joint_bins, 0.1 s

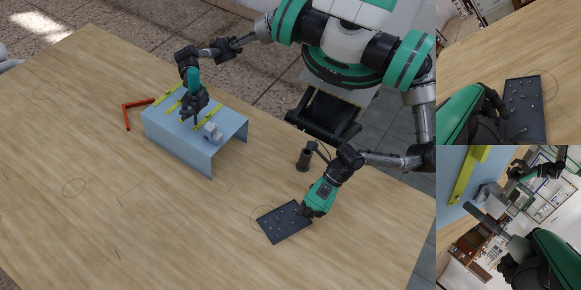R joints 39 47 -1 108 93 -53 -125, 636 -249 256, 98 16 -9, -17 97 -16, 0, tips 16 49 121, 24 47 125, 5 38 119, -10 39 74, -22 37 71. L joints 46 38 -32 112 35 -80 47, 577 149 45, 0 -22 -98, -100 -4 1, 2, tips 18 -35 106, 18 -59 107, 6 -43 74, -10 -40 66, -21 -39 59. Torso joints 155. Base. Camera 1146 260 1013, -50 -38 -78, -60 80 -1

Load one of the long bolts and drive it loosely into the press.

128 128 128 128 128 128 128 0 128 128 128 128 128 128 128 128 128 128 128 128 128 128 128 128 128 128 128 128 128 128 3 128 128 128 128 128 128 128 128 128 128 128 128 128 128 128 128 128 128 128
